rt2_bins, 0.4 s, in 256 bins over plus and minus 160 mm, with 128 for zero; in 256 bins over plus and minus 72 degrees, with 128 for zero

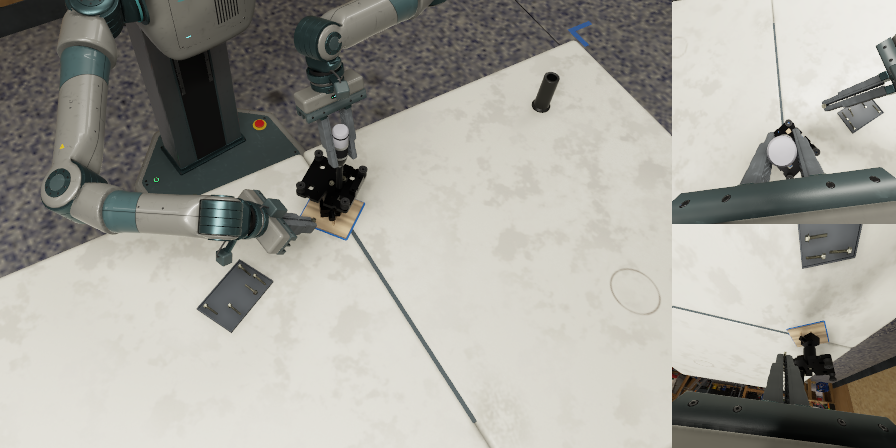R 699 -124 933, 0 68 -73, -100 0 1, 4. L 647 -1 1013, 34 -3 -94, -9 -100 0, 33. Base. Camera 1322 -527 2128, -42 32 -85, 59 81 1

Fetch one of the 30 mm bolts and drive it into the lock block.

0 128 129 129 128 128 128 255 128 128 128 128 128 128 220 128 128 128
